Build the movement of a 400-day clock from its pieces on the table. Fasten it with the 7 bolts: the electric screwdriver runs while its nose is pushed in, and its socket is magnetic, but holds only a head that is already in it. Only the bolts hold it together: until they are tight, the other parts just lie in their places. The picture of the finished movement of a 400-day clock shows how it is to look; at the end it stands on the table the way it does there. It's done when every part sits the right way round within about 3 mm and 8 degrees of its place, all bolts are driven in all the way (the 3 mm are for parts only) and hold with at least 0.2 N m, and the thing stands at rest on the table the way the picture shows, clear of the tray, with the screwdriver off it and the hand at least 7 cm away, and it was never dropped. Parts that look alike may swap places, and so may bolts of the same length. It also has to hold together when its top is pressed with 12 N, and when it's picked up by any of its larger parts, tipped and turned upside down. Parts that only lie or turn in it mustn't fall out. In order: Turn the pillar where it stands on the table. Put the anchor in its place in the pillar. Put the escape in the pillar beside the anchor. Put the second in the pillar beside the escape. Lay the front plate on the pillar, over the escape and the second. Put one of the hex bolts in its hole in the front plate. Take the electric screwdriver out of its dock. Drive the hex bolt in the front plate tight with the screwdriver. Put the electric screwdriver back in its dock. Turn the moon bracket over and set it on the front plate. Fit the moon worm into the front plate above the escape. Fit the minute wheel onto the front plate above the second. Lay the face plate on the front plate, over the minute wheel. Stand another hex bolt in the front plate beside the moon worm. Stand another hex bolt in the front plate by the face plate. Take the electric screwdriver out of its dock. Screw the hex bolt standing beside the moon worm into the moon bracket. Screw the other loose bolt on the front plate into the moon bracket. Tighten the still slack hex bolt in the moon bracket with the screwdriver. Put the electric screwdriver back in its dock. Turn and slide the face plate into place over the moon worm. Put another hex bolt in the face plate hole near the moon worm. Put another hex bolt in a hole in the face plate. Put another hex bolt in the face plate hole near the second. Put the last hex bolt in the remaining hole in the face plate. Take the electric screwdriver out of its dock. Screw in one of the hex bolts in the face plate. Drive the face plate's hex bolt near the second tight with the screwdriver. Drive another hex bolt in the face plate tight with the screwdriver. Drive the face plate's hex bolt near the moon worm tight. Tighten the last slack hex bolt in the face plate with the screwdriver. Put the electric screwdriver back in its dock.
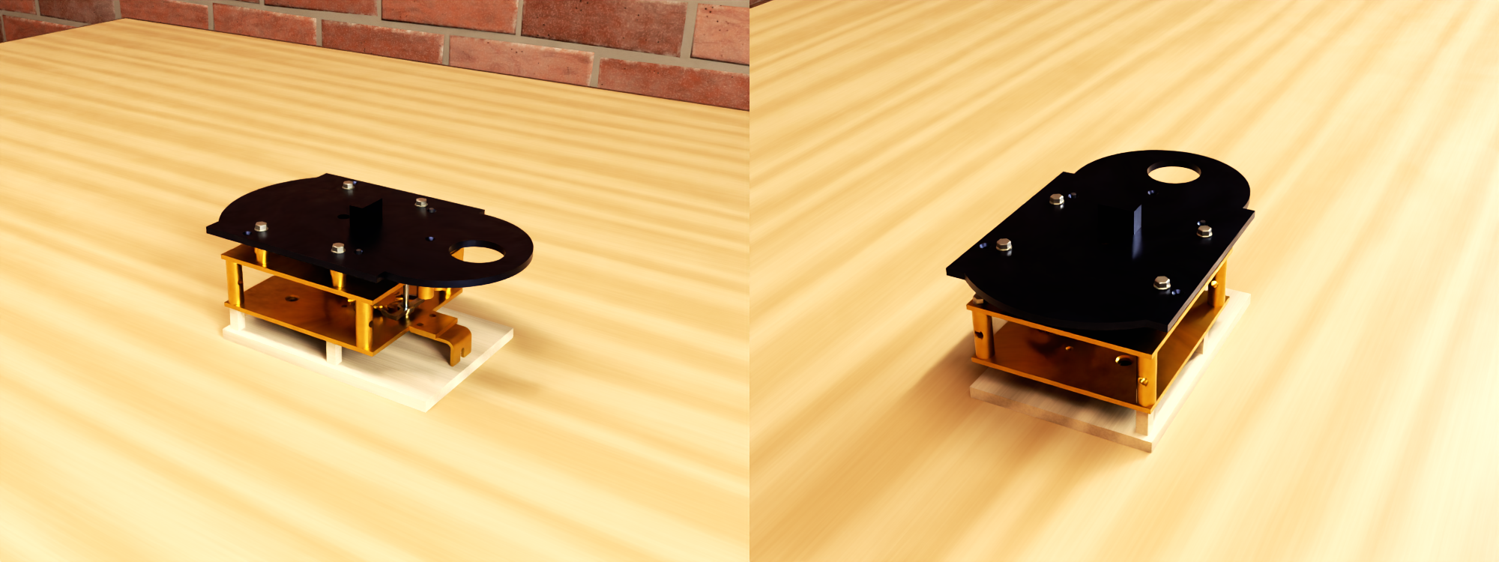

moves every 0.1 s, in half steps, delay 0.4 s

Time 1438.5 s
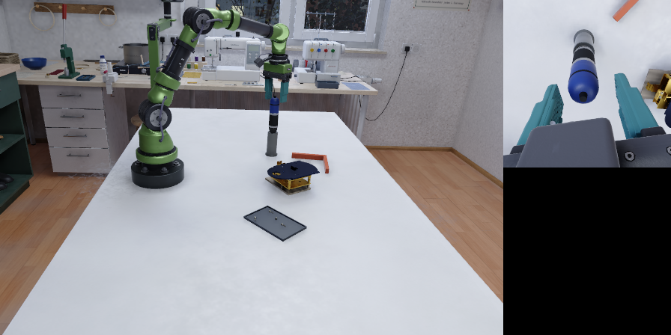C524 R527586603502600500578499437058e461521562

R519486405497450500496
R519494402498450499500
R519500402500450500497
R520504401499452502500
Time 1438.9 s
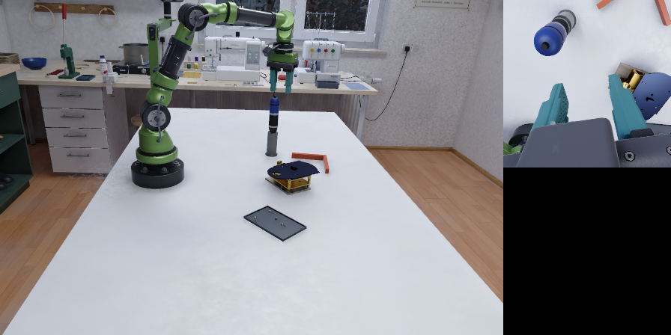C524 R530577586501600501593499462046e459518555

R518504404497454500496
R515510415498458499500
R513522428500464500500
R513540435500468500500
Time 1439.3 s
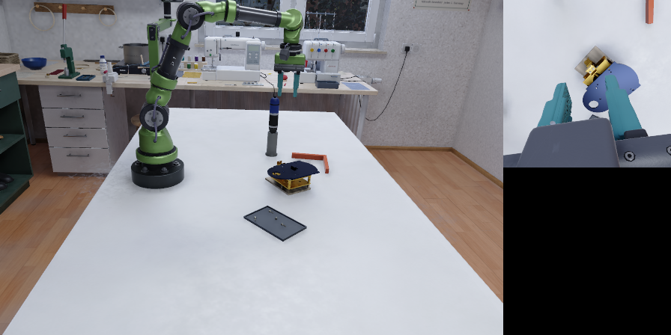C524 R535577565501600501600499498039e458518549

R513558441498470499500
R512580447498474499500
R510594453500476500500
R509596460500480500500e530514492
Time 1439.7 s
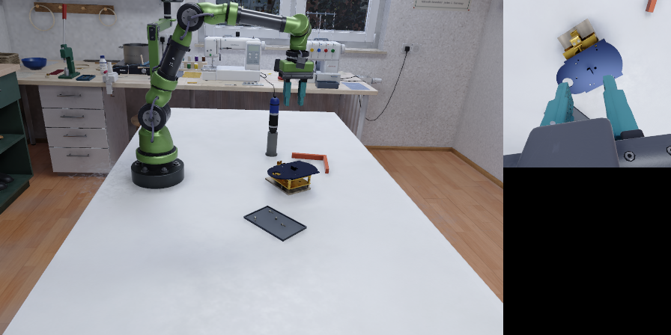C524 R537580550501600501597499523035e459518545

R509588467498482499500
R506578472498484499500
R503564475498488499500
R502544484500492500500
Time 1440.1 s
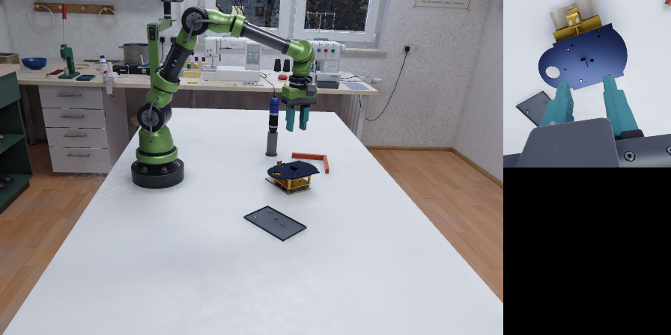C524 R540601537500600501590499544035e465521541

R501526491
R501512496
hold
hold
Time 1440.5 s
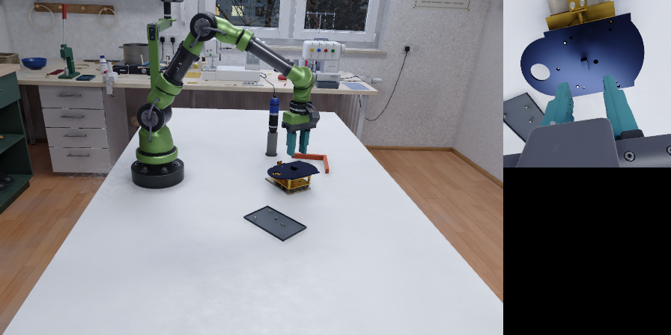C524 R541615532501600500585499552035e471524539

hold
hold
hold
hold
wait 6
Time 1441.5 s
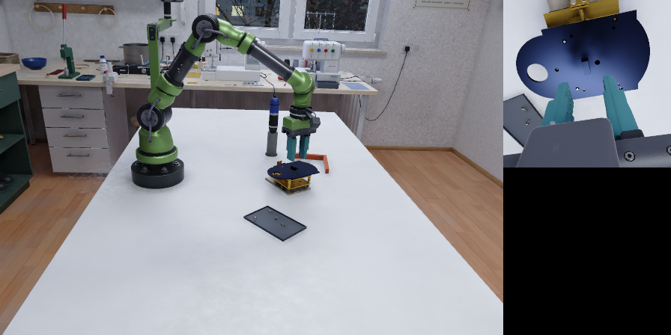C524 R541616532501600500585499552035e471524539

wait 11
R500502500500500500494
R500506500
R501514498500500500485
R501522498
R503526500
R502526501
R502524501501498498500
R500522500
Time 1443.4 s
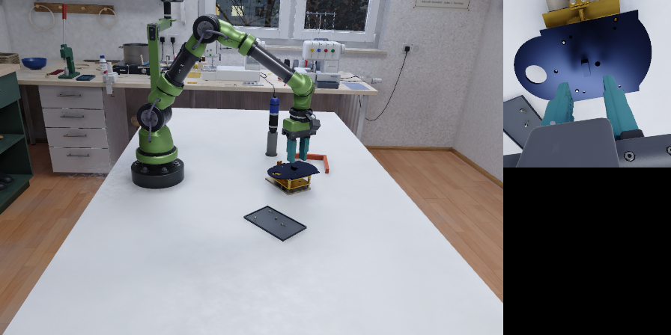C524 R541619531501600500585499552029e472525539

R498516499500500500500
R500510500
R500506500
R500504500
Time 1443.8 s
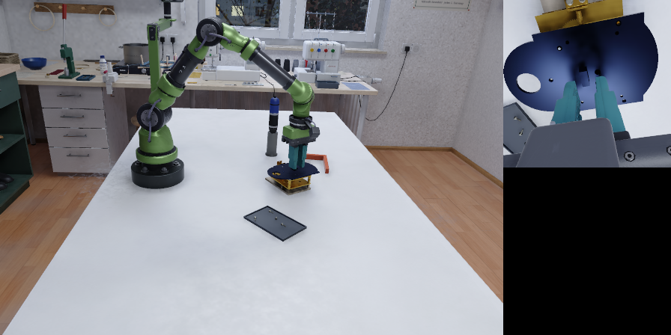C524 R542625531501600501585499553020e475527538

hold
hold
R500500500500500500480
hold
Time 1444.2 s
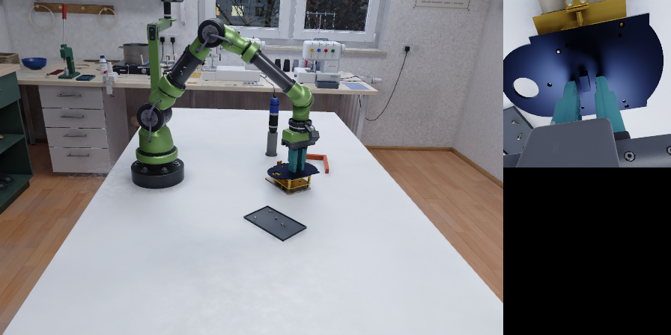C524 R541626531501600501585499553020e475527538

hold
hold
hold
hold
hold
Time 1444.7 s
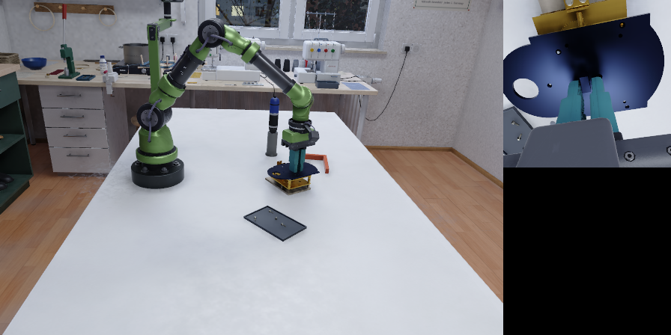C524 R541626531501600501585499553007e475527538

hold
hold
hold
hold
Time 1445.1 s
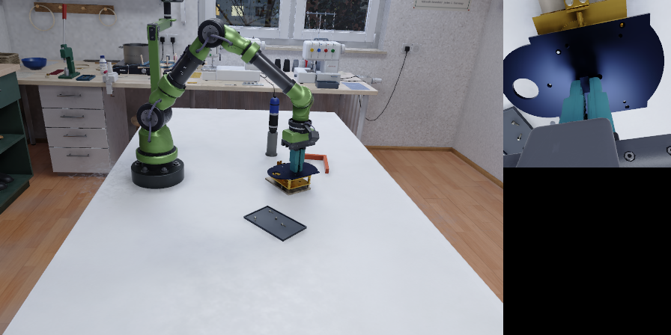C524 R541626531501600501585499553007e475527538

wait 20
R501498498
R501496498
R500492500500504500500
R499486504500508500500
R500488507500524500500
R497490510500540500500
R496492512500550500500
R496494512500552500500
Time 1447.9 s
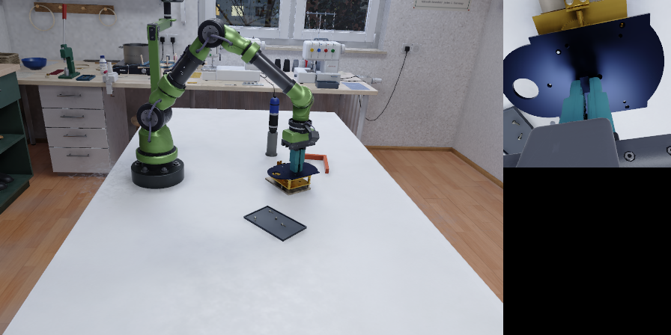C524 R541626531501600500586499551007e475527538

R496498512500552500500
R496498512500552500500
R496498512500552500500
R495498514500554500500
